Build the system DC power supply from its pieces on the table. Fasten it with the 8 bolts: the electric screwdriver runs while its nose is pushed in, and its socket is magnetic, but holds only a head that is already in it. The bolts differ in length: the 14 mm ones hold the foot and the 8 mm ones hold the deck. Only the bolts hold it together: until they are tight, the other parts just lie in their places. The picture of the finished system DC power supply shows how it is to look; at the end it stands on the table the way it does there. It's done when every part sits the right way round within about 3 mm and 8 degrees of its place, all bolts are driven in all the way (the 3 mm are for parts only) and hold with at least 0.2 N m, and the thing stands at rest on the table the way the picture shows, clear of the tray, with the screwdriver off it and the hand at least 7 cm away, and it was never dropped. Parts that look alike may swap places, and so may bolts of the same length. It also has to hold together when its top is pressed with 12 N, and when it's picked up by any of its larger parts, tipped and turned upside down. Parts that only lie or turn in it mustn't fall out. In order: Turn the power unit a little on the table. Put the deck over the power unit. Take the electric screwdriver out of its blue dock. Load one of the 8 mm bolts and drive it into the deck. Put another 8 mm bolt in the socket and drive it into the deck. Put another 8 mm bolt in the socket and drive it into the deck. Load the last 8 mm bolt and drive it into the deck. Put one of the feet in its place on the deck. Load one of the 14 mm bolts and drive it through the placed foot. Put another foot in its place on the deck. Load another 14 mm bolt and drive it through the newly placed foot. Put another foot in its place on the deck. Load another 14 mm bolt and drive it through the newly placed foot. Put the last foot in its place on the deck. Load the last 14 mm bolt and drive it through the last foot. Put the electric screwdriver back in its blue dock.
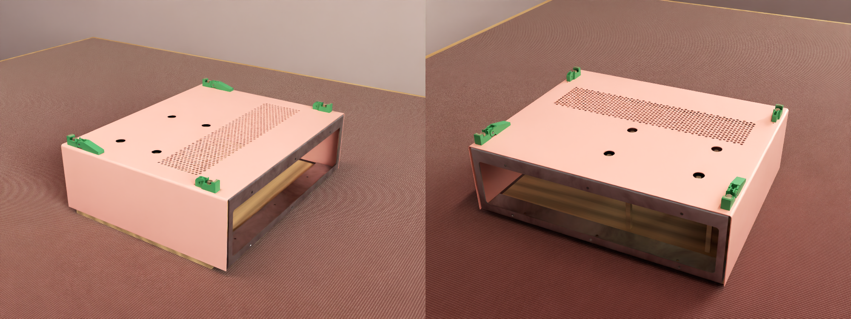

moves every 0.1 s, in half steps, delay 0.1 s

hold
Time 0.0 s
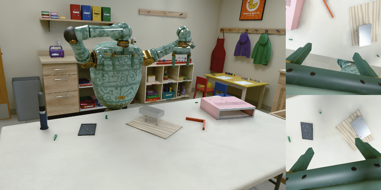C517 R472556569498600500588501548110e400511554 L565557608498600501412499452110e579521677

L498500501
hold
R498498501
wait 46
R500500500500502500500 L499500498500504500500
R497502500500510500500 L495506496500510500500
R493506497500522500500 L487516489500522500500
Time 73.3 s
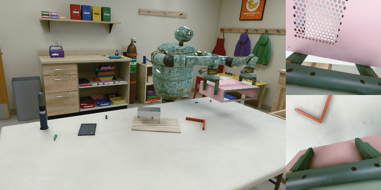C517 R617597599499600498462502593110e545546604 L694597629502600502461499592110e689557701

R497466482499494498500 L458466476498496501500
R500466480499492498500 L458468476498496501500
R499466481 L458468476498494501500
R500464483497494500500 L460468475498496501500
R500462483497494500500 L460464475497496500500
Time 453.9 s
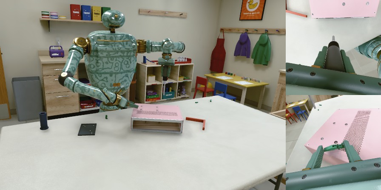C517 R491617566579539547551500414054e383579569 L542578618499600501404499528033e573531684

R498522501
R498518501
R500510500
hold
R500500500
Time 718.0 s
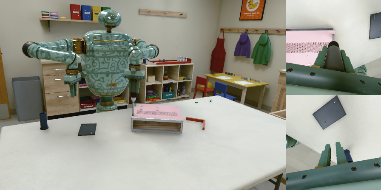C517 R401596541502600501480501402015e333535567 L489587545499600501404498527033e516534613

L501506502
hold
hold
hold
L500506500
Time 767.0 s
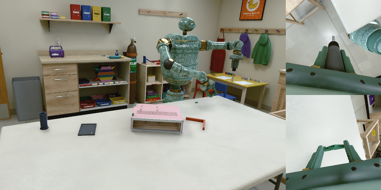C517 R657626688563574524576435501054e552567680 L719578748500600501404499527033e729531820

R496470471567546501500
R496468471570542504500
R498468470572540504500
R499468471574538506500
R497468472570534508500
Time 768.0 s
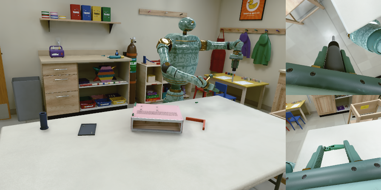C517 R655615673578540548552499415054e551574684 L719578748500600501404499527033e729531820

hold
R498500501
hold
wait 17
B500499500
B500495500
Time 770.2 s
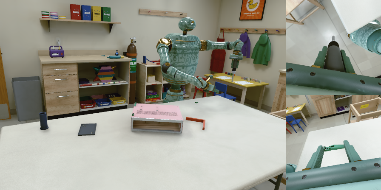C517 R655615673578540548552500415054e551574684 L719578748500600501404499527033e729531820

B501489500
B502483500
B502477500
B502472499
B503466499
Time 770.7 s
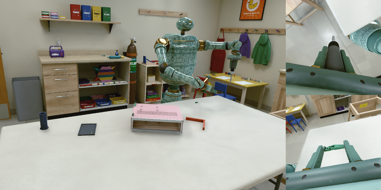C517 R647615668578540548552500415054e543574678 L711578742500600501404499527033e720531814

B504461500
B504456500
B504451499
B505447499
B506443499
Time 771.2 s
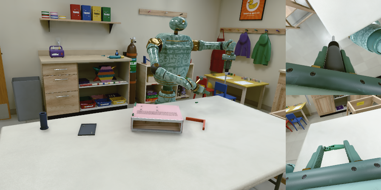C517 R626615654579540547552500414054e522574665 L691578729500600501404499527033e700531801

B506440499
B506436499
B506433500
B506431500
B506430499
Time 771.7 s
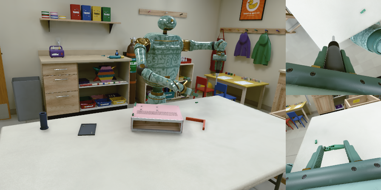C517 R597615635579540547552500414054e494574646 L662578709500600501404499528033e672531781

B506428499
B506427499
B507427499
B507427499
B507428499
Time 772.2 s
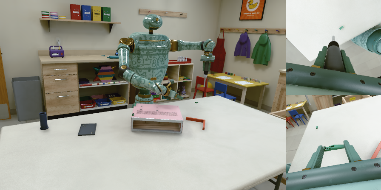C517 R564615613579539547551500414054e461574624 L630578687500600501404499528033e640531759

B506429499
B506431499
B506432499
B506435499
B506438499
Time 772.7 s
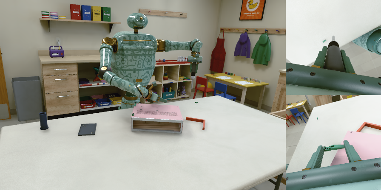C517 R533615592579539547551500414054e430574605 L599578667500600501404499528033e609531739

B505442499
B505445500
B505449500
B504454499
B503459499
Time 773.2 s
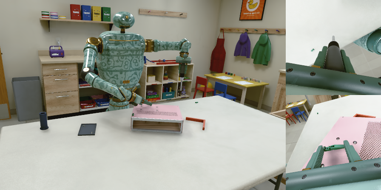C517 R509616577579539547551500414054e406574589 L575578651500600501404499528033e585531723

B503464499
B503470500
B502475500
B502481500
B502486500
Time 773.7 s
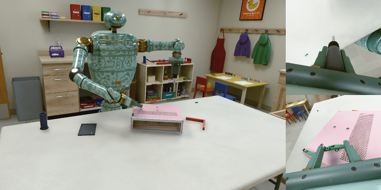C517 R496615568579539547551500414054e393574581 L562578642500600501404499529033e572531714

B501492500
hold
hold
hold
hold
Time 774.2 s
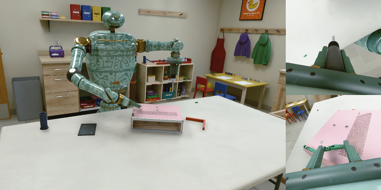C517 R495615567579540546551500414054e391574580 L560578641500600501404499529033e571531713

hold
hold
hold
hold
hold
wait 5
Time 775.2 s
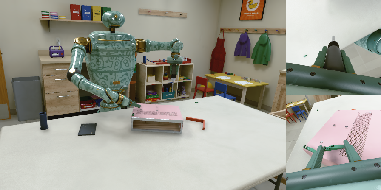C517 R495615567579540546551500414054e391574580 L560578641500600501404499529033e571531713

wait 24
R497500500
R494504499
R489508495
R485514493
R484518492
R488518494
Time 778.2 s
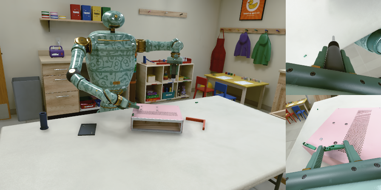C517 R492618566579539546551500414054e390575580 L560578641500600501404499529033e571531713

R493514497
R497510500
R499506498
hold
hold
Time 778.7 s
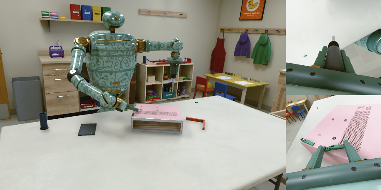C517 R491621565579539547551500414054e391576581 L560578641500600501404499529033e571531713

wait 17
R500500500500500500514
R500500500500500500510
hold
R498498501500500503500
R498496501497500507500
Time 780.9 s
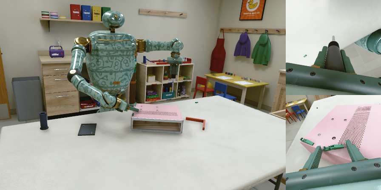C517 R491621565579539547551500414064e391576581 L560578641500600501404499529033e571531713

R498496501489500515500
R498498501483500527500
R500500500478500538500
R500502500474500546500
R501504502472498550500
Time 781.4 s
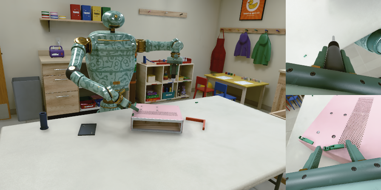C517 R491621565568562540551500414064e392565575 L560578641500600501404499529033e571531713

R500504500470498551500
R500502500469500550500
R498502501469500550500
R498502501472500550500
R500504500472500550500
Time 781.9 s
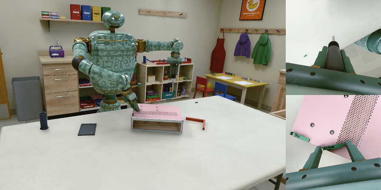C517 R492622566531593519551500414064e410548573 L560578641500600501404499529033e571531713

R500504500475500543500
R498502501479500535500
R498502501486500522500
R498504501
R498504501500500503500
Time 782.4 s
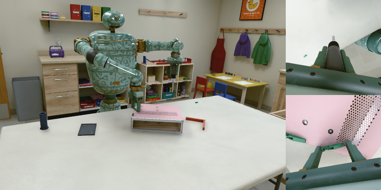C517 R492623565502600502551501414064e425543578 L560578641500600501404499529033e571531713

hold
hold
R498504501
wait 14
R498502501
R498500501
R497498502
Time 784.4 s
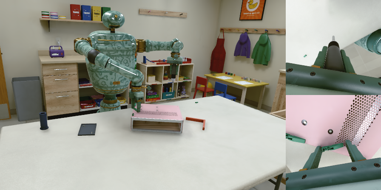C517 R492623565501600502551501414063e425543579 L560578641500600501404499529033e571531713

R496498505
R496500505
R497504502
hold
hold
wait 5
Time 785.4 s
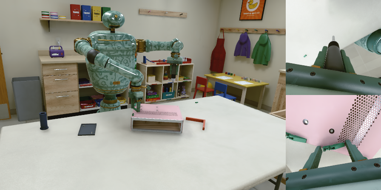C517 R492623566501600502551501414063e424543578 L560578641500600501404499529033e571531713

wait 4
R500502500498500501492
hold
hold
R498502501
R498502501499500498460
R498502501499500498460
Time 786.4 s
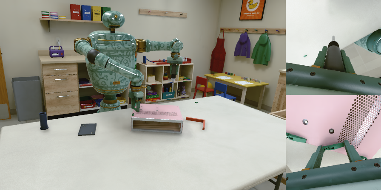C517 R492623566500600501551501414054e425542578 L560578641500600501404499529033e571531713

R500502500500500500490
R500502500500500500490
R500502500500500500490
hold
hold
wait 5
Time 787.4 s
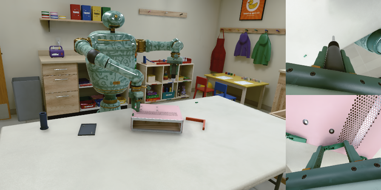C517 R492623566501600502551501414054e425543578 L560578641500600501404499529033e571531713

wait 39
R497498500
R498494501
R502484503500504500500
R507476510500508500500
R512474521500518500500
R518476529500526500500
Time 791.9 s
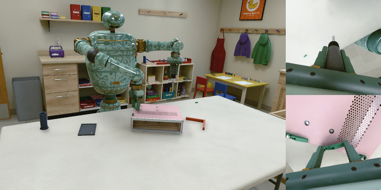C517 R493620567501600502547501412054e425540578 L560578641500600501404499529033e571531713

R527480540500536500500
R534486550500544500500
R536492553500544500500
R534496550500542500500
R527500537500534500500
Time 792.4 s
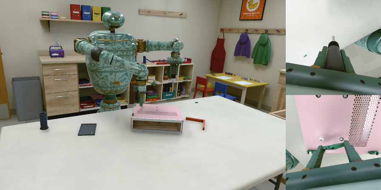C517 R501616578501600501513501401054e432540583 L560578641500600501404499529033e571531713

R519502526499524498500
R509504516499516498500
R503506508
R501504504
R500502503500500500500
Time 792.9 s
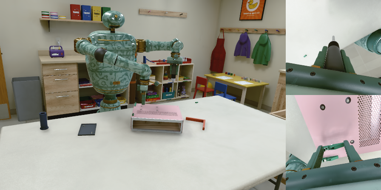C517 R504617583502600501496501400054e435541585 L560578641500600501404499529033e571531713

R498500501
hold
hold
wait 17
B503505500
B507515500
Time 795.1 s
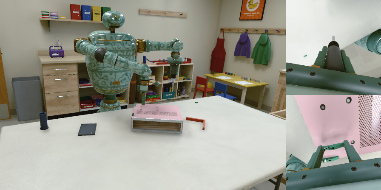C517 R504617583502600501496501400054e436541585 L560578641500600501404499529033e572531713

B511525500
B516534501
B520542501
B522548501
B523552501
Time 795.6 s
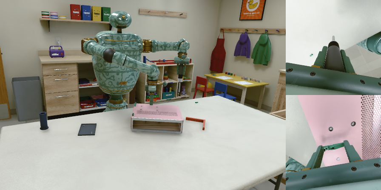C517 R523617584502600501496501400054e457541586 L579578642500600501404500528033e592531715

B524553501
B524552501
B523549501
B521543501
B517536501
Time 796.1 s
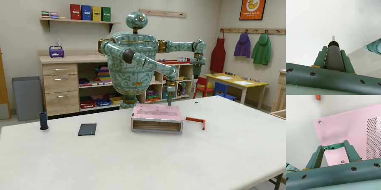C517 R553618586501600501496501400054e486541588 L609578645499600501404499528033e621531717

B512527500
B507516500
hold
hold
hold
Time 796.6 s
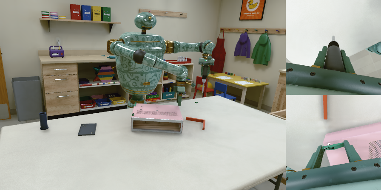C517 R564618587501600501497501400054e495541588 L620578645499600501404499528033e630531717

hold
hold
hold
hold
hold
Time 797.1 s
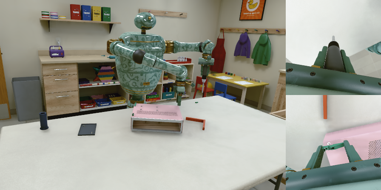C517 R564617587502600501497501400054e495541588 L619578645500600501404499528033e629531717

hold
hold
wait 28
R497502500
R498512497
R498520497500502500500
